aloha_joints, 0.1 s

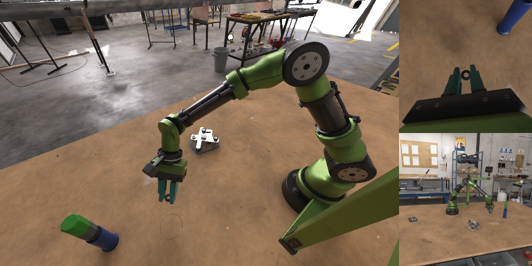R joints -33 38 17 91 9 61 62, 256 417 88, -34 38 -86, 74 67 0, 23. Camera 46 452 550, 57 -42 -70, -59 -80 0
[-0.580, 0.671, 0.297, 1.586, 0.160, 1.067, 1.082, 0.25]

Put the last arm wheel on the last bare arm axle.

[-0.442, 0.650, 0.304, 1.631, 0.198, 1.103, 0.970, 0.18]
